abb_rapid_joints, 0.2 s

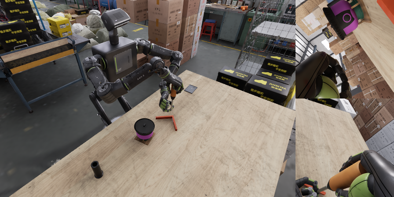R joints 87 22 -64 87 74 -78 18, 542 2 297, -1 2 -100, 71 71 1, 27, tips 14 26 124, 24 70 126, 6 67 125, -10 43 56, -22 42 51. L joints 71 38 -105 108 -46 -31 35, 544 1 140, 97 -17 -15, 17 99 -2, 0, tips 18 -39 107, 20 -51 109, 7 -44 64, -10 -42 57, -22 -41 52. Torso joints 381. Base. Camera 950 -672 884, -52 57 -64, 74 67 -1
T_ROB_R: MoveAbsJ [86.9,21.5,-64.1,87.3,74.3,-78.3,18.4], vmax, fine, tool0;
T_ROB_R: g_MoveTo 27.5;
T_ROB_R: Set_thumb [13.8,26.4,124.2];
T_ROB_R: Set_index [23.7,70.3,125.5];
T_ROB_R: Set_middle [6.0,67.5,124.8];
T_ROB_R: Set_ring [-10.0,43.0,55.9];
T_ROB_R: Set_little [-21.7,42.0,50.7];
T_ROB_L: MoveAbsJ [71.2,37.6,-104.9,107.5,-45.6,-31.3,34.7], vmax, fine, tool0;
T_ROB_L: g_MoveTo 0.0;
T_ROB_L: Set_thumb [18.0,-38.8,107.1];
T_ROB_L: Set_index [19.6,-50.9,108.8];
T_ROB_L: Set_middle [6.7,-44.3,64.3];
T_ROB_L: Set_ring [-10.4,-42.0,57.2];
T_ROB_L: Set_little [-21.5,-41.1,52.4];
Set_torso [381.1];
Set_base [0.0,0.0,0.0];

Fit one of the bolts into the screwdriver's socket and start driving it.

T_ROB_R: MoveAbsJ [87.0,21.7,-64.4,88.2,73.0,-78.7,21.6], vmax, fine, tool0;
T_ROB_R: g_MoveTo 12.5;
T_ROB_R: Set_thumb [15.8,47.4,118.1];
T_ROB_R: Set_index [22.4,59.0,122.6];
T_ROB_R: Set_middle [6.7,58.6,121.7];
T_ROB_R: Set_ring [-10.2,43.3,55.8];
T_ROB_R: Set_little [-21.1,41.3,51.2];
T_ROB_L: MoveAbsJ [71.3,37.6,-105.0,107.5,-45.6,-31.3,34.7], vmax, fine, tool0;
T_ROB_L: Set_thumb [18.2,-43.7,104.6];
T_ROB_L: Set_index [20.2,-46.5,106.0];
T_ROB_L: Set_middle [6.7,-44.3,64.8];
T_ROB_L: Set_ring [-10.6,-42.2,56.9];
T_ROB_L: Set_little [-21.0,-40.6,52.8];
Set_base [0.0,0.1,0.0];
